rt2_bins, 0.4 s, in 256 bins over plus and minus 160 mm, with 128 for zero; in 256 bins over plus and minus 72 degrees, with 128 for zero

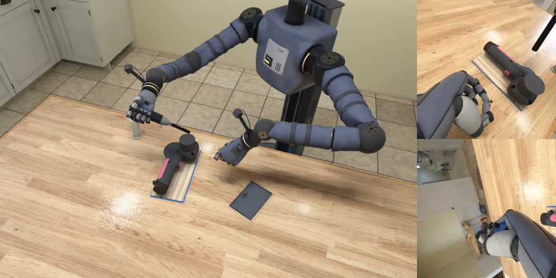R 760 64 338, 34 87 35, 67 3 -74, 0, tips 37 65 102, 20 37 70, 5 36 70, -9 33 68, -22 31 67. L 504 177 128, -6 -70 -71, -92 -24 32, 0, tips 18 -39 105, 19 -51 107, 7 -45 62, -10 -43 56, -22 -42 51. Base. Camera 992 855 1016, -38 -60 -70, -84 53 0

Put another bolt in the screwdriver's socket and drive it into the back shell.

0 128 128 128 128 128 128 255 128 128 128 128 128 128 128 128 128 128 128 128 128 128 128 129 114 138 120 132 166 255 128 128 128 128 128 128 128 128 128 128 128 128 128 128 128 128 128 128
